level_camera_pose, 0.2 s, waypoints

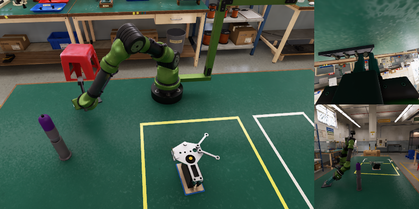R -376 652 719, -48 59 65, -81 0 -59, 14. Camera 683, 0 68 73, 100 0 0
R406663430452559565419500441014

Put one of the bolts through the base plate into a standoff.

R407657428453560565419500441000
